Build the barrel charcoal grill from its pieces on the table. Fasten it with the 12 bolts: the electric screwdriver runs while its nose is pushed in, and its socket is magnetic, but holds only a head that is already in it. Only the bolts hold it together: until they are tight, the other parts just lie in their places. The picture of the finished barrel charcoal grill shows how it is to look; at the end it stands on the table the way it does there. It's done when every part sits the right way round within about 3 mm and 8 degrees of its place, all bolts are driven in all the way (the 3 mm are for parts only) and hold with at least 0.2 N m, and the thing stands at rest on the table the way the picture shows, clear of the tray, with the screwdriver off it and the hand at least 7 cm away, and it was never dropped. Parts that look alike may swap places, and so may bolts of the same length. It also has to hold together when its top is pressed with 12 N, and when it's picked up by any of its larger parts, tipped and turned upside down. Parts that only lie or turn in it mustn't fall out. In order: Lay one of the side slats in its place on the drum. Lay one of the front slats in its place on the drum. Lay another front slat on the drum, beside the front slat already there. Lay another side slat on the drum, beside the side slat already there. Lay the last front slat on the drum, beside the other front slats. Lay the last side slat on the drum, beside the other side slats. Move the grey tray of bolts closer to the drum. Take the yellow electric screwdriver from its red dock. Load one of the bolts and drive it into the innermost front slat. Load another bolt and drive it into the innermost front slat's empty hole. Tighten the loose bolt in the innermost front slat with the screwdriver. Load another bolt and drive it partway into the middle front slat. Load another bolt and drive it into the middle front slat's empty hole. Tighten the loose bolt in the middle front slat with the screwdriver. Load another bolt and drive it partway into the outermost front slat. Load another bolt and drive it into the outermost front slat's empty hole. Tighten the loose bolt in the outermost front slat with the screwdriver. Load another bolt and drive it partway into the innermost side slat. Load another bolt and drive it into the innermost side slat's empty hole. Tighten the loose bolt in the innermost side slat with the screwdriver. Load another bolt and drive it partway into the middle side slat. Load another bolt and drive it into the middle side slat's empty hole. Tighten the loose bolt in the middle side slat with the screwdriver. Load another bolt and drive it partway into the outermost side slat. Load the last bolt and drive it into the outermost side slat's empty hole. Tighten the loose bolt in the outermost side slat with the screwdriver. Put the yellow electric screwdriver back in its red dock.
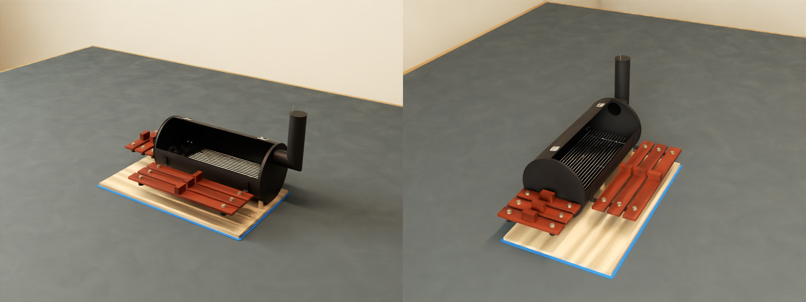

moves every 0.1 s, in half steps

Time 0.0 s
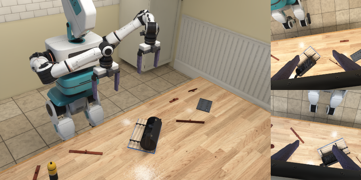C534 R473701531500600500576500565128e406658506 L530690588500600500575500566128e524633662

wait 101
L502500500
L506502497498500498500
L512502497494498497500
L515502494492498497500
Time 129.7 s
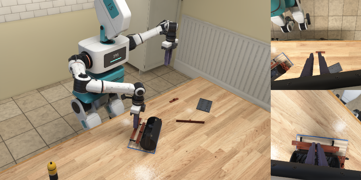C534 R517757531499600500527500596007e444679520 L568706640500600500565500576018e569663711

R506526503500496498500
hold
hold
hold
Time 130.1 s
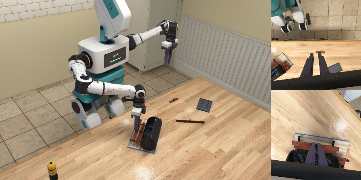C534 R518761532500600500525500597007e444681520 L568706640500600499565501576018e569663711

hold
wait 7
R502508502
R504518502
R504522500
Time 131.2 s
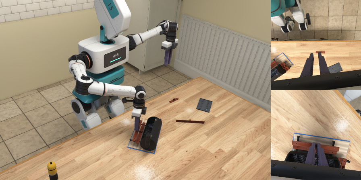C534 R518763532500600500525500597007e445681520 L568706640500600499565501576018e569663711

R502518498
R500512498
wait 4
R500500500
R500502500
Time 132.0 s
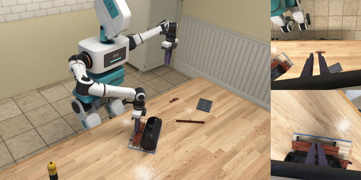C534 R519765532500600500525500597007e445683520 L568706640500600499565501576018e569663711

R500504502
hold
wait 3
R500500500500500500514
hold
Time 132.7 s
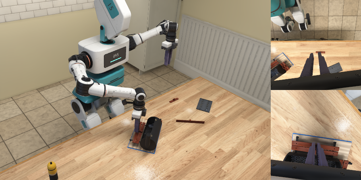C534 R519766532500600500525500597007e446683520 L568706640500600499565501576018e569663711

hold
hold
hold
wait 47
R500498500
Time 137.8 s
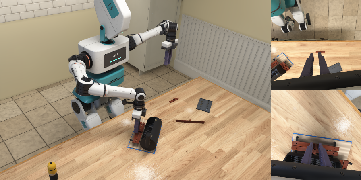C534 R519766532500600500525500597021e446683520 L568706640500600499565501576018e569663711

R500484500 L504490500
R496466500500502500500 L510486497500502500505
R478446501500506500500 L515520492500504500500
R458432501500512502500e457462493 L524564485500506500500e508518499
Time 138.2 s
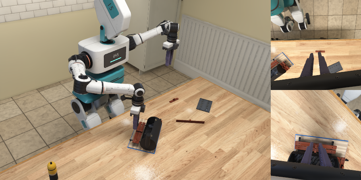C534 R517759532500600499527500596021e443680519 L570706639500600499566501575018e569664710

R444424501500516502500 L532588484500508500500
R436424502500516500500 L539594485500508500504
R434422502500518500500 L539600487500506500500
R436420500502518502500 L535602488500506498500e510530497
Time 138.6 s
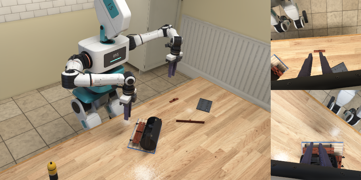C534 R503742532501600499539501592021e429672518 L578727636499600500570501571027e572671709

R436420500502518502500 L535602488498508498500
R436420502500518502500 L537600486498508498505
R434420502500518502500 L535598488500506498500
R432420500502518502500e443478511 L531594490500506498500e508524483
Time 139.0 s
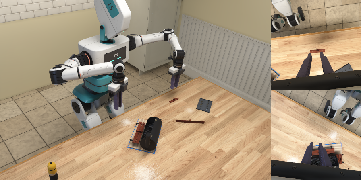C534 R487721532501600499553500585021e415667519 L586752633499600501575500567032e574677707

R432422500502518502500 L523580491498506500500
R436424500500516504500 L517566492
R447440498500514504500 L509554495498502498500
R461458497500510502500 L504540498
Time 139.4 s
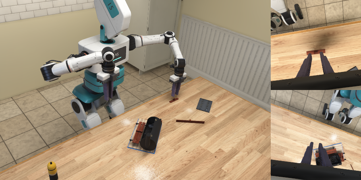C534 R475707532500600499562500578021e404664521 L589766632499600500576501564032e576682704

R478478499500506502500 L500522500
hold
hold
hold
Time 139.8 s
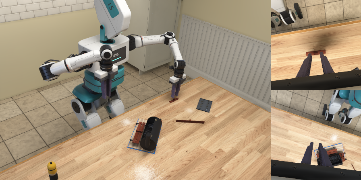C534 R473705532500600499564501577021e403664522 L589767632500600499576501564032e576683704

hold
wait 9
L500504500
L502518500
L502532500502502500500
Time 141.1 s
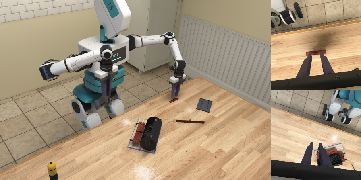C534 R473705532499600499564501577021e403664522 L589769632500600499576501565032e576683703

L500534500
L500528500500502500500
L500516500
hold
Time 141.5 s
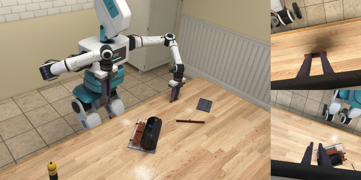C534 R473705532499600499564501577021e403664522 L589775632500600500577500563032e576686702

hold
L500500500500500500468
hold
hold
hold
